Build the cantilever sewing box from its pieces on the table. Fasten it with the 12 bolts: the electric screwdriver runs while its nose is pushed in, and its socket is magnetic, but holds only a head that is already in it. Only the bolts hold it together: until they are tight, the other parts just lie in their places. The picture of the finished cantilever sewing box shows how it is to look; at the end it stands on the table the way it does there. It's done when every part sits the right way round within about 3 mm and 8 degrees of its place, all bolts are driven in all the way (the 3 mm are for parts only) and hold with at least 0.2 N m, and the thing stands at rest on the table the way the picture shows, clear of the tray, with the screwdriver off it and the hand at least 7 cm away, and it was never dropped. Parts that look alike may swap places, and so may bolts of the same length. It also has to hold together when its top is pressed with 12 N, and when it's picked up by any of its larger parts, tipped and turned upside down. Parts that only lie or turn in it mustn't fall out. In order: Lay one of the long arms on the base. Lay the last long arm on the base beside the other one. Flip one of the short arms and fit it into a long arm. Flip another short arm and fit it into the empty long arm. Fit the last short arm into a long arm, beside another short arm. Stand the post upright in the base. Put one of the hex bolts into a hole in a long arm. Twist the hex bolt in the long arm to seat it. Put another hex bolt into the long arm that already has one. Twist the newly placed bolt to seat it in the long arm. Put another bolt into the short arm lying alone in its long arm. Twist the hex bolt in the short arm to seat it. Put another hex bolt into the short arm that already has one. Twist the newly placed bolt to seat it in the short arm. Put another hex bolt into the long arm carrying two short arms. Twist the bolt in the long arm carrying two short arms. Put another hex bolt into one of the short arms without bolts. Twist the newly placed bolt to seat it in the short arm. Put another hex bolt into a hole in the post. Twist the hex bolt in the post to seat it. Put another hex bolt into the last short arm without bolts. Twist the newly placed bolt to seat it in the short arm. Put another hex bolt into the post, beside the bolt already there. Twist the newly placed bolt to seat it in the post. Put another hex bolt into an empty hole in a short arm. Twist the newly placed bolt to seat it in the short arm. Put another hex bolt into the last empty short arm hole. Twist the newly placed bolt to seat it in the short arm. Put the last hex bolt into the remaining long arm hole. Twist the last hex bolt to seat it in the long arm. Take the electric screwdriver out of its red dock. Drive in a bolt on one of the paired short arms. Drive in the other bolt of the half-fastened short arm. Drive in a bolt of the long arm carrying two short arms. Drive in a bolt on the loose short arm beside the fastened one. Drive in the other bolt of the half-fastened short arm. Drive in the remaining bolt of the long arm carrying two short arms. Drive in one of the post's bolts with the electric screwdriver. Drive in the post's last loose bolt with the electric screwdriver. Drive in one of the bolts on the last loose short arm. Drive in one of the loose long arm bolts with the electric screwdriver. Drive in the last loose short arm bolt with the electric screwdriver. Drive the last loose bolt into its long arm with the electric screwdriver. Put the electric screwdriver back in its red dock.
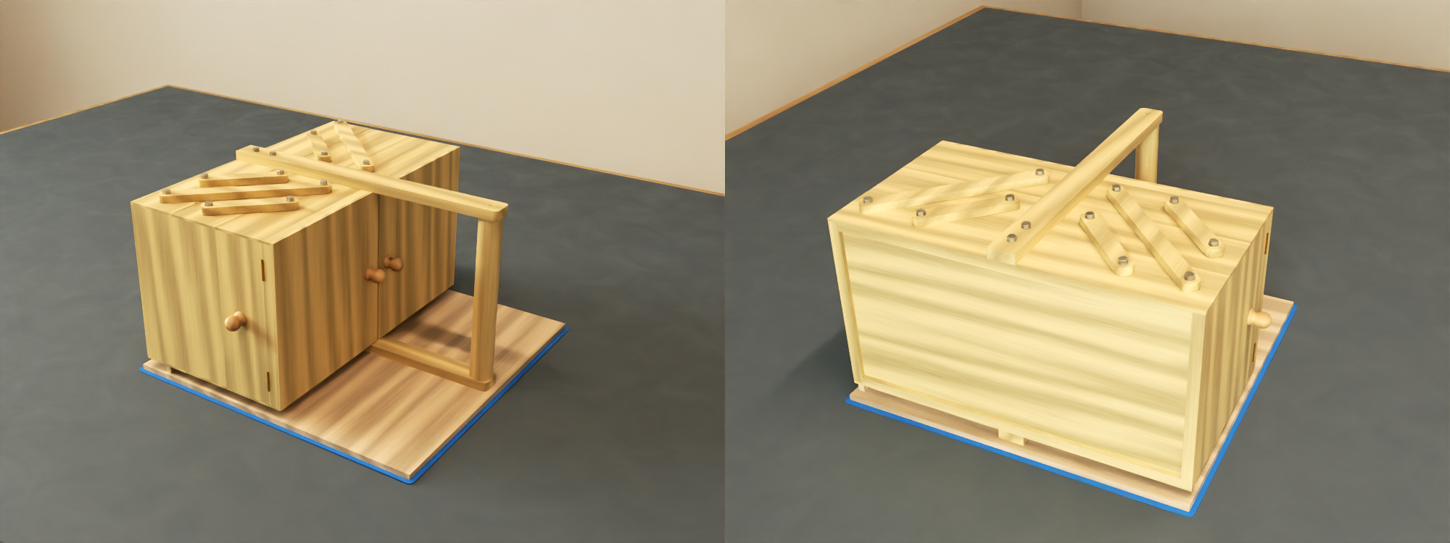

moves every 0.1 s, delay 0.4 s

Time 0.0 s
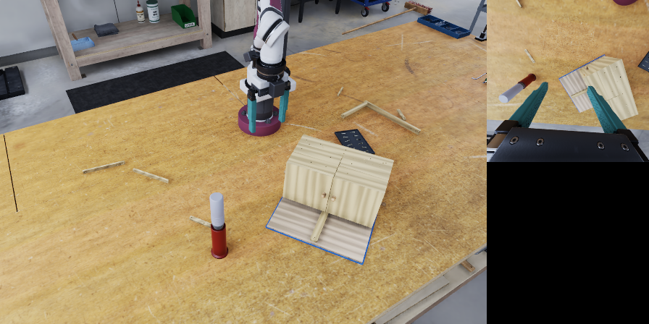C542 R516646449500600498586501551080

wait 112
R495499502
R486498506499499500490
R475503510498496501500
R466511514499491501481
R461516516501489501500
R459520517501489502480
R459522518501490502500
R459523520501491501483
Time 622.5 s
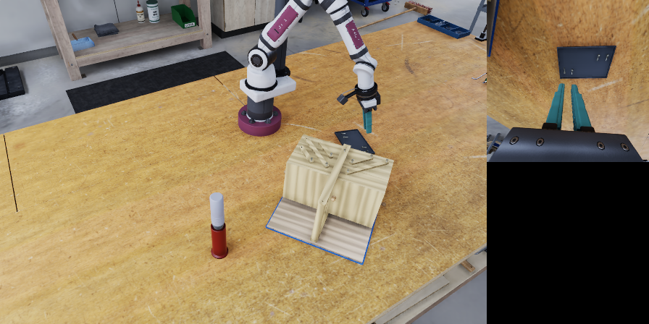C542 R609700515528596502489501599013

R500510500
R500504500
hold
hold
hold
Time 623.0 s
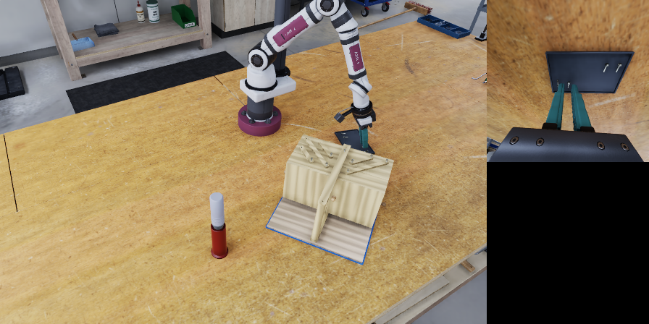C542 R611716517529596502488501599013

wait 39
R500503500
R499506500
R500505500
R500504501
hold
R500501500500500501487
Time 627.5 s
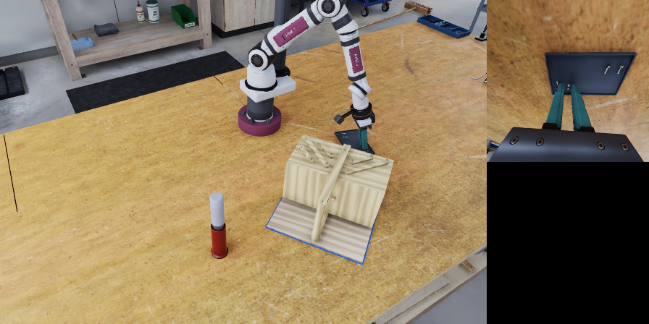C542 R611718517529596502488501599013

hold
hold
hold
hold
hold
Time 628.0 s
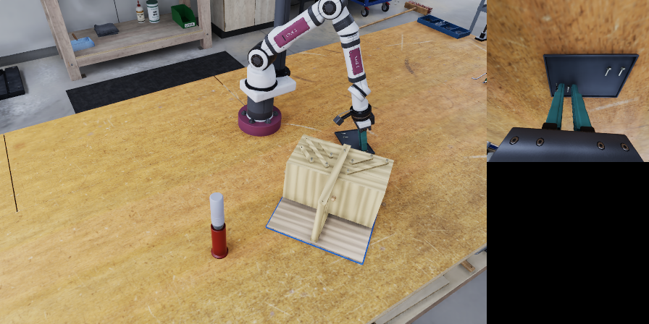C542 R611719517528596502488501599010

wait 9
R500498500
R500491500500500499500
R498482497498499498500
R494475491493496496500
R491474487488494495500
R490478486486492497500
R491482486486491498500
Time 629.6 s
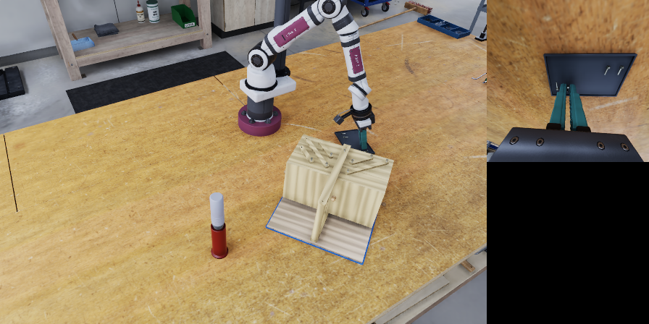C542 R611717517529596502488501599006

R491485487485490499500
R491486487485490499500
R490487486485491501500
R489487485485491502500
R490486485484492503500
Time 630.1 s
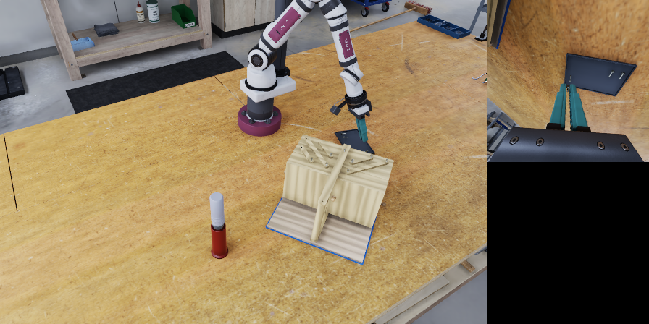C542 R607705512536593489479520596006

R490487486484492504500
R490487486484492504500
R490486486485492505500
R490487485485493506500
R491488485485494506500
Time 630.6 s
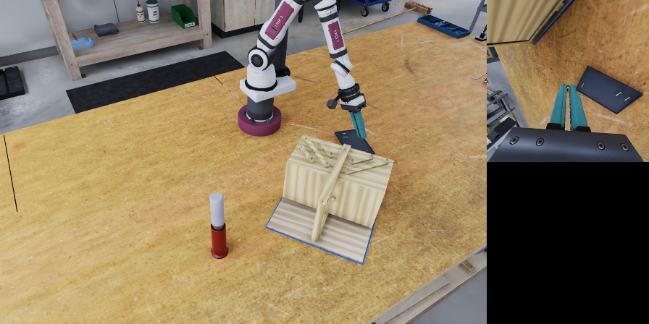C542 R601696503540586469460547579006

R491487485485494507500
R491487486485494508500
R490488486485494509500
R491488486486494509500
R491488485487495510500
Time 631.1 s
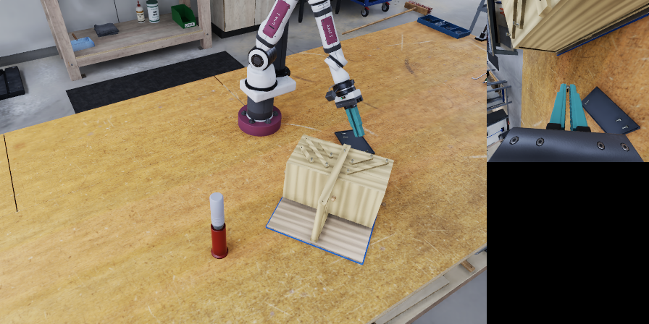C542 R596689496538578451445562556006

R491489485487496511500
R491489486487497512500
R491489486487497512500
R491489486487497513500
R491490487488498513500
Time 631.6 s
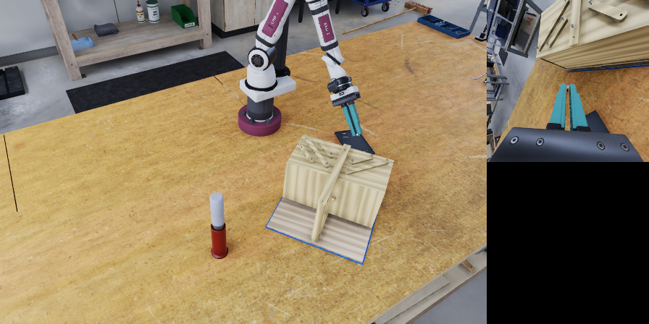C542 R590682488533569435429563531006

R491490487489499514500
R491491487490499514500
R492492488490499515500
R493493488491500515500
R492494488492501515500
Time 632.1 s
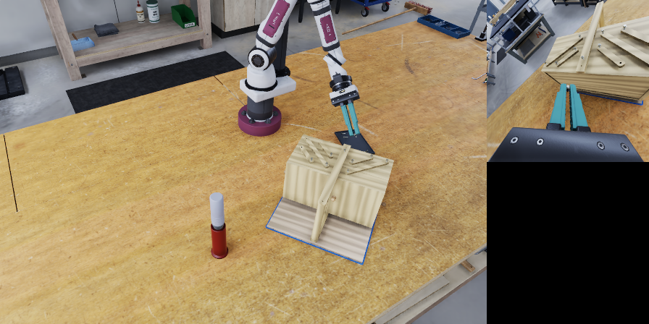C542 R585677480522558422414549513006

R492495488493502515500
R492496488493502515500
R493499489495502513500
R494505492497502510500
R496508495499502506500
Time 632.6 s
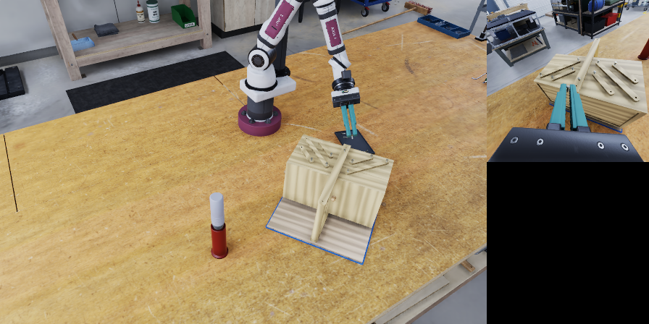C542 R581672473507548413403524505006

R499509498
R500508499
R500504500500500500500
hold
hold
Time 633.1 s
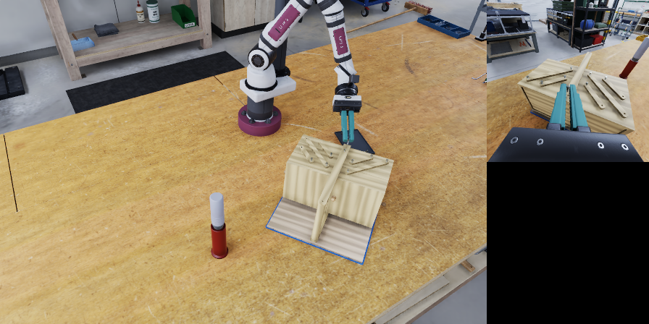C542 R577673468494542409400503508006

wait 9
R500500500499500500500
R500501501498500499500
hold
R499501501
hold
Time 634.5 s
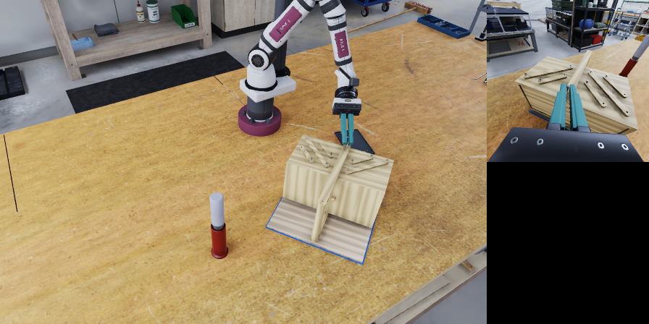C542 R577675468493542409400503508006

R500501500
hold
R500501500
R500501500
R500501500
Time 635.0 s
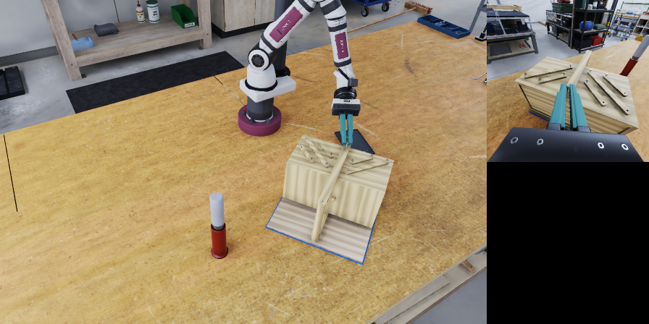C542 R577676468494540409400504508006

R500502500
R500502500
R500502500
hold
hold
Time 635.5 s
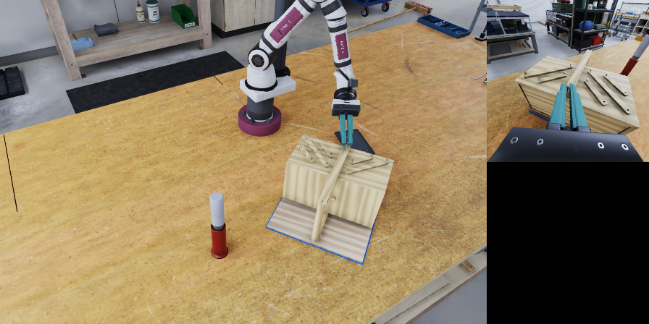C542 R577676468494540409400504508006

hold
hold
hold
hold
hold
hold
R500500500500500500514
R500500500500500500507
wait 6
R500498500
R500493500501499499500
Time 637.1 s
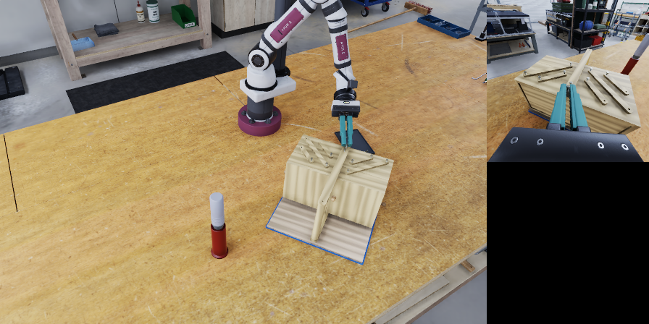C542 R577677468494540409400504508006

R500490500502497499500
R500493500505495497500
R500498501509493494500
R500500501511491492500
R499500501512491492495
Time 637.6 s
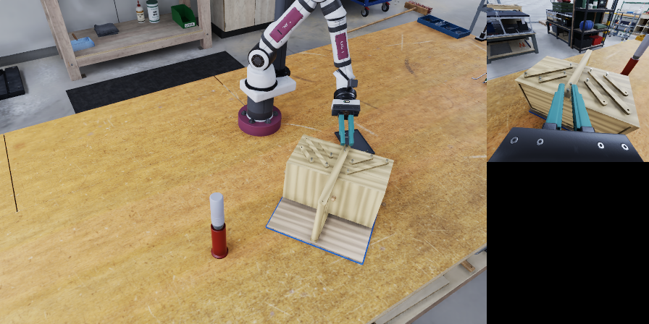C542 R577676468495541409400505508013

R499500501513491492500
R499501501513492492500
R499501501514492492500
R499501502514492493494
R499500502514492495500
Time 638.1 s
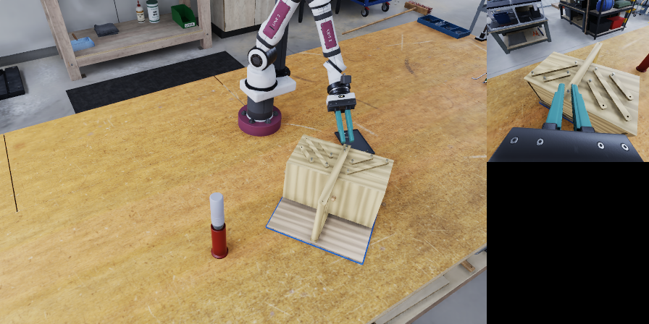C542 R577674468510553416401514497013

R499501502514492497500
R499501501514492499500
R499501501513491501500
R500500502513490503500
R499501502513490505500
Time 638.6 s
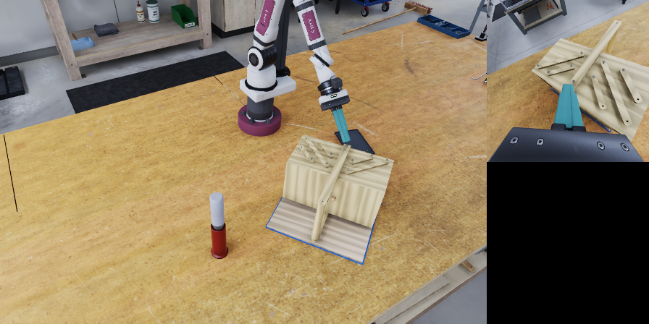C542 R576674469532571437406531486000

R498501501512490506500
R499501501512489507500
R500501502511489509500
R499501502509489510500
R499501501508489511500
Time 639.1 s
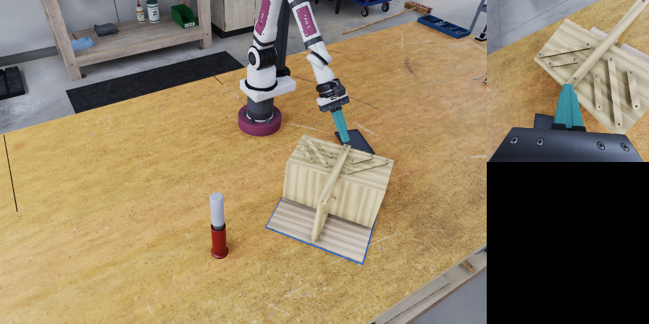C542 R576674470538585464408532478000

R500501501507489512500
R500500501506489512500
R500500501505489512500
R499500500504490512500
R499500500503492511500
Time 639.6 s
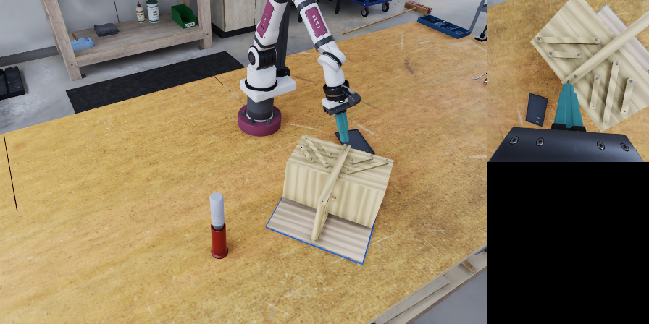C542 R575674470529595486409523466000

R500501501502494508500
R500501501501496505500
R500500500501498503500
hold
hold
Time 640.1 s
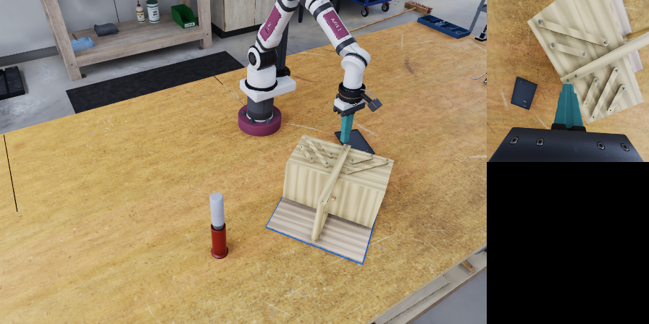C542 R575674470505600500414505449000

hold
hold
hold
hold
hold
hold
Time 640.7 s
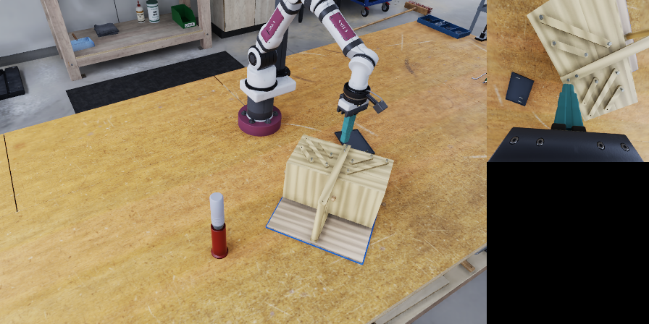C542 R575674470500600502416501445000

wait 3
R500500499
R504502495
R507503491
R505503493
R501503498
R500503500
R500502500
R500502500
R500502500
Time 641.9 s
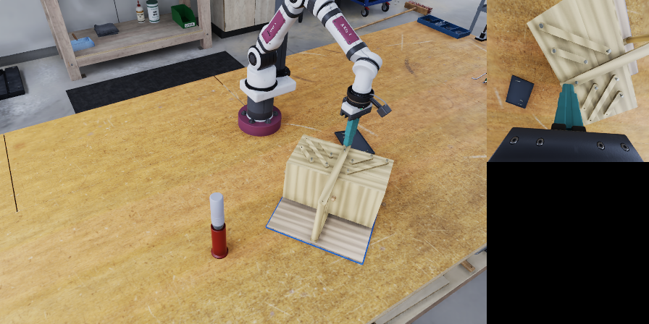C542 R577675467500600502416501445000

hold
hold
hold
R500502500500496500500
R500502500500478500500
